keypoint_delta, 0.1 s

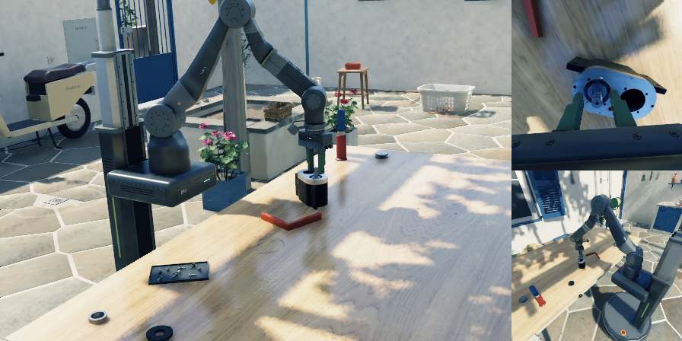R 166 564 1843, 1 100 -1, -63 1 78, 37. Base. Camera 1441, -1 29 96, 100 5 0

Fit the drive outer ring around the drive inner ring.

R500477500
